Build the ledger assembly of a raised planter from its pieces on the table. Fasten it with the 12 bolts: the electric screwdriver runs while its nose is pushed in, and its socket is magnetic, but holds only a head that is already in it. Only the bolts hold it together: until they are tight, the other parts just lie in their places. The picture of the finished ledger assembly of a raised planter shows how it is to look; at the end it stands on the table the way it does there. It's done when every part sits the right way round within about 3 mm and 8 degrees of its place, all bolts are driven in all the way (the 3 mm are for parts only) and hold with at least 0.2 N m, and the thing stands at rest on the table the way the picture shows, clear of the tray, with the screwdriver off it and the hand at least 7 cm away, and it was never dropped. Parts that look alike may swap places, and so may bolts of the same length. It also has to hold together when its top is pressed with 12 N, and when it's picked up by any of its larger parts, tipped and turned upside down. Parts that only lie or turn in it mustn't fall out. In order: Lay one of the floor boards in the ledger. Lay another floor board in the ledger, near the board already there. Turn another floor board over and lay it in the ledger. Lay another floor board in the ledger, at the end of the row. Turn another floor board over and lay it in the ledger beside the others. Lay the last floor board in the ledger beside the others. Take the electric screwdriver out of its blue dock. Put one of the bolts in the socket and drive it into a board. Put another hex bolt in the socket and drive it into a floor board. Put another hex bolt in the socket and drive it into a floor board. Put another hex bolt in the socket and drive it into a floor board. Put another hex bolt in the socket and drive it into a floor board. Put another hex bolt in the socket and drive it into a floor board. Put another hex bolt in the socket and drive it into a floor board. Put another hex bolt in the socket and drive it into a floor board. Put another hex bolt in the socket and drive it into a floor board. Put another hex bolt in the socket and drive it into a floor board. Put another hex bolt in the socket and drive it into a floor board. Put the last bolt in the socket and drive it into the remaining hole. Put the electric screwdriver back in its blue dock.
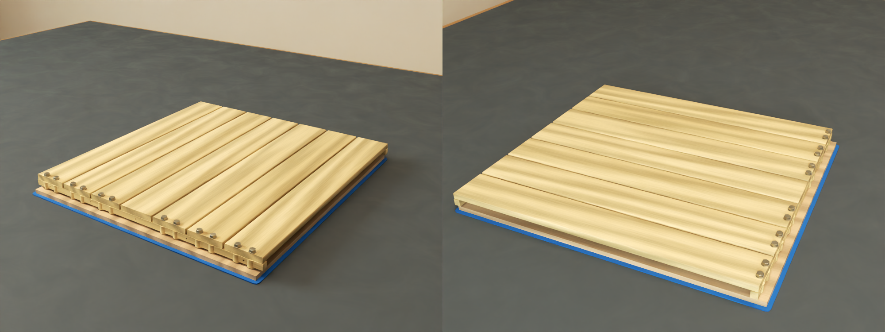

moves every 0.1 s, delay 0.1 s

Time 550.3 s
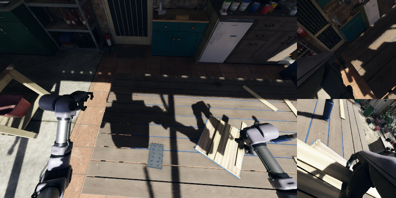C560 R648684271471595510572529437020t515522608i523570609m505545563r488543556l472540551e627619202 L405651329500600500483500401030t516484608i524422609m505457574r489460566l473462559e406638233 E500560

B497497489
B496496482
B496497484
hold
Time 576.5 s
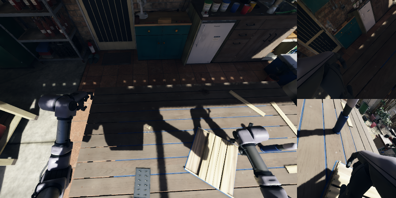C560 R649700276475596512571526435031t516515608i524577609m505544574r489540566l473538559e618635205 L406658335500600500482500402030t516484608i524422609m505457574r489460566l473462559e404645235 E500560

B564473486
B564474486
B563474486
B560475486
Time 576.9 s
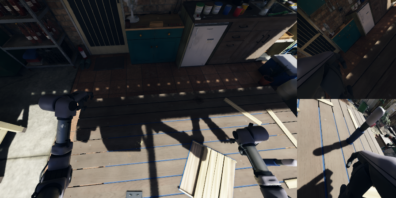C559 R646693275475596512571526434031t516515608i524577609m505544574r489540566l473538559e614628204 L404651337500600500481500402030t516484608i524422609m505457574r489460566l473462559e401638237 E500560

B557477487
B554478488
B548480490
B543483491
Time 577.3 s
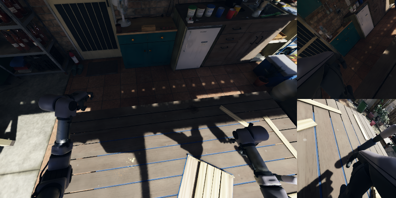C560 R650693274475596512571527435031t516515608i524577609m505544574r489540566l473538559e619628203 L407651334500600500482500402030t516484608i524422609m505457574r489460566l473462559e406638235 E500560

B536486492
B530488493
B521491495
B514494497
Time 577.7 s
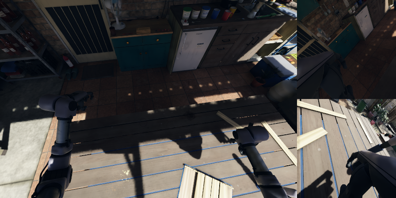C560 R647694271475596512571526435031t516515608i524577609m505544574r489540566l473538559e617629202 L405651331500600500482500402030t516484608i524422609m505457574r489460566l473462559e404639233 E500560

B507497499
hold
hold
hold
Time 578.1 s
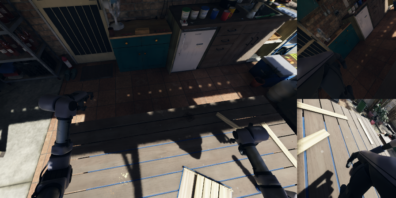C560 R645695273475596511572526435031t516515608i524577609m505544574r489540566l473538559e616629205 L402652331500600499483499401030t516484608i524422609m505457574r489460566l473462559e402639235 E500560

hold
hold
hold
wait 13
R501500502500498500500
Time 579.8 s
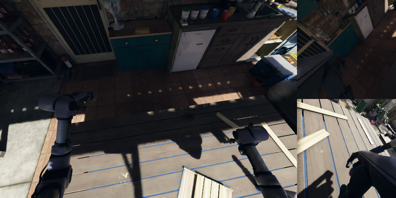C560 R645694273475596511572526435031t516515608i524577609m505544574r489540566l473538559e616629205 L402652331500600500483500401030t516484608i524422609m505457574r489460566l473462559e402639236 E500560

R505498508500492498500
R509496513501487497500
R509496515501484497500
R509497515501484496500
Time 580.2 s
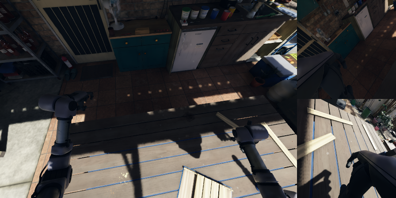C560 R648693277476597509581525446031t516515608i524577609m505544574r489540566l473538559e615630207 L402652331500600500483500401030t516484608i524422609m505457574r489460566l473462559e402639236 E500560

R510497516501483496500
R510496516501483496500
R511496516501484496500
R510497516501483496500
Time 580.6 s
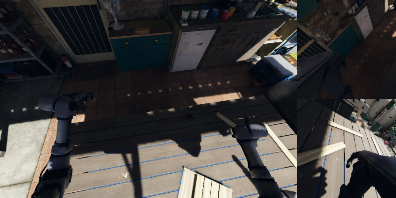C560 R652692284480598504593521469031t516515608i524577609m505544574r489540566l473538559e613632210 L402652331500600500483500401030t516484608i524422609m505457574r489460566l473462559e402639236 E500560

R510497516502483496500
R510497516502484496500
R510496517501484496500
R509496517501484496500
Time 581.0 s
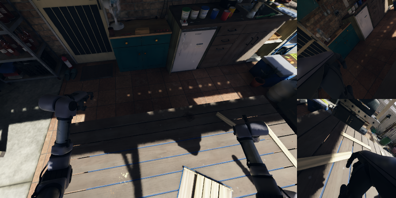C560 R657690292485599501599515498031t516515608i524577609m505544574r489540566l473538559e612632214 L402652331500600500483500401030t516484608i524422609m505457574r489460566l473462559e402639236 E500560

R509496516501484496500
R510496516502483496500
R510496516502483497500
R511496516501483496500
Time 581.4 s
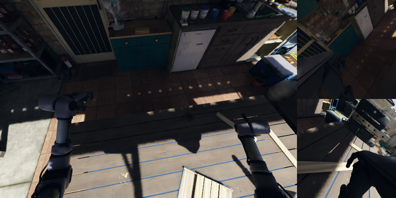C560 R661689299490599500597510520031t516515608i524577609m505544574r489540566l473538559e612632216 L402652331500600500483500401030t516484608i524422609m505457574r489460566l473462559e402639236 E500560

R511496515501484496500
R510498515501484497500
R510501515502484497500
R509506515502484496500
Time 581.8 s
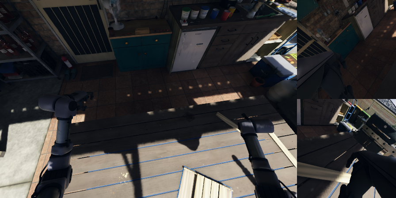C560 R666688305495600499590505544031t516515608i524577609m505544574r489540566l473538559e613631219 L402652331500600500483500401030t516484608i524422609m505457574r489460566l473462559e402639236 E500560

R507517512501487497500
R505526508501491498500
R503529505501495499500
R501524501
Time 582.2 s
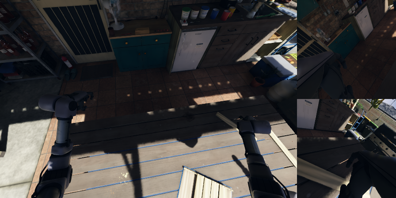C560 R669696310499600500581501559031t516515608i524577609m505544574r489540566l473538559e610632225 L402652331500600500483500401030t516484608i524422609m505457574r489460566l473462559e402639236 E500560

R500515500
hold
hold
hold
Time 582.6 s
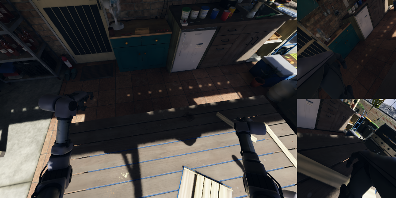C560 R670701310499600500580501560031t516515608i524577609m505544574r489540566l473538559e607633228 L402652331500600500483500401030t516484608i524422609m505457574r489460566l473462559e402639236 E500560

hold
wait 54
R500502499
R500508498500499499500
R500514497500498500500
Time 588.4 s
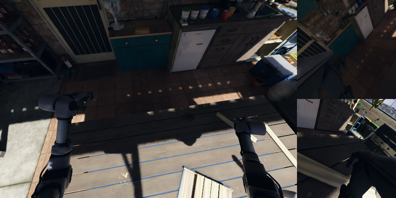C560 R670703310500600500580500560031t516515608i524577609m505544574r489540566l473538559e606634228 L402652331500600500483500401030t516484608i524422609m505457574r489460566l473462559e402639236 E500560

R500515498500498500500
R501512499
R501506500
hold
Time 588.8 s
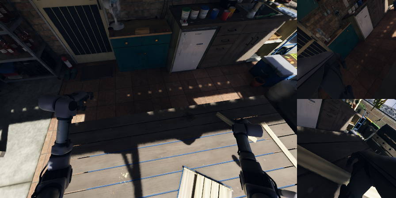C560 R670708309499600500579500561031t516515608i524577609m505544574r489540566l473538559e605634231 L402652331500600500483500401030t516484608i524422609m505457574r489460566l473462559e402639236 E500560

hold
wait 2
R500502500
R500504499
R500504499
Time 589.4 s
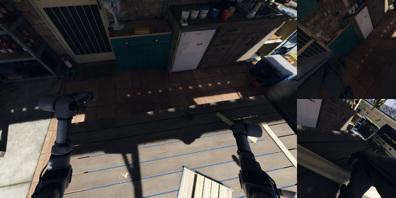C560 R670708309500600500579500561031t516515608i524577609m505544574r489540566l473538559e604634231 L402652331500600500483500401030t516484608i524422609m505457574r489460566l473462559e402639236 E500560

R500505500
R500505501
R500505500
R499500499i500501501
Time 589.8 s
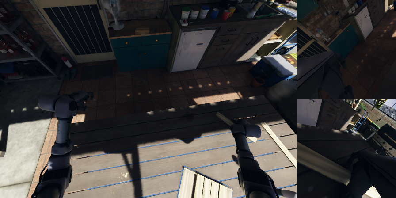C560 R670710309500600500579500561030t516515608i524576609m505544574r489540566l473538559e603634233 L402652331500600500483500401030t516484608i524422609m505457574r489460566l473462559e402639236 E500560

hold
Ri500501501
R500500500
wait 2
Rt500502500i500498500
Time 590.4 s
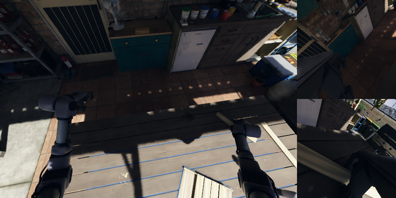C560 R670710309500600500579500561031t516515608i524577610m505544574r489540566l473538559e604635232 L402652331500600500483500401030t516484608i524422609m505457574r489460566l473462559e402639236 E500560

hold
R500501500t500506499i500494498m500500498r500500498l500500499
Rt500510498i499490497m500500497r500500497l500500497
Rt500512498i499489497m500500497
R500500500t501513498i499489497m500500497r500500497
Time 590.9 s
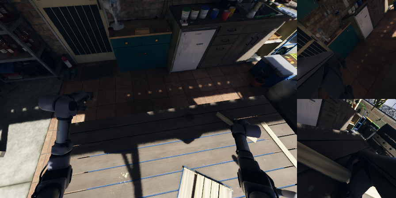C560 R670710309500600500579500561022t516521607i523571608m505544572r489540564l473538557e604635232 L402652331500600500483500401030t516484608i524422609m505457574r489460566l473462559e402639236 E500560

R500501500t501508499i500493498m500500497r500500497l500500498
Rt501509498i500492498m500500497l500500498
Rt501511497i499490497m500500497r500500497l500500498
Rt502518495i499484494m500500497l500501498
Rt502520493i499482492m500500497r500501497l500501498
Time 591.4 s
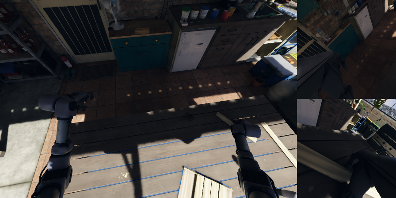C560 R670710309500600500579500561021t515521608i523571609m505544568r489540560l473538554e604635232 L402652331500600500483500401030t516484608i524422609m505457574r489460566l473462559e402639236 E500560

Rt502522493i498481492m500500497l500501498
Rm500500497r500501498l500501498
R500501499m500501498r500501499
Rt503522492i499481491r500501499l500501499
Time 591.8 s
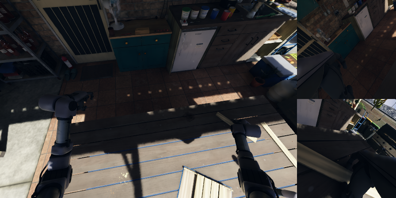C560 R670710309500600500579500561021t515521608i523570609m505544564r488541557l473539552e604635232 L402652331500600500483500401030t516484608i524422609m505457574r489460566l473462559e402639236 E500560

Rm500501499r500501499
Rr500501499
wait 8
R500501499
R500494500
R500483500
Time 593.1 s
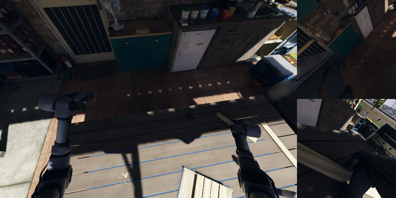C560 R670710309500600500579500561021t515522609i523570609m505545563r488543556l472540551e604635232 L402652331500600500483500401030t516484608i524422609m505457574r489460566l473462559e402639236 E500560

R501469500
R501460499
R500459500
R500464500
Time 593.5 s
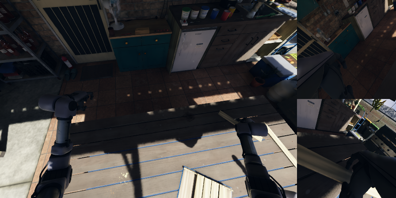C560 R670697309500600500579500561021t515522609i523570609m505545563r488543556l472540551e609633224 L402652331500600500483500401030t516484608i524422609m505457574r489460566l473462559e402639236 E500560

R500477500
R500491500
hold
hold
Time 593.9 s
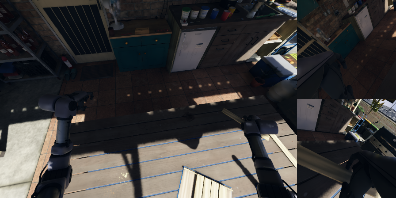C560 R670687309500600500579500561021t515522609i523570609m505545563r488543556l472540551e614629220 L402652331500600500483500401030t516484608i524422609m505457574r489460566l473462559e402639236 E500560

hold
R497498501500498500500
R483492505500493500500
R468485509500487500500
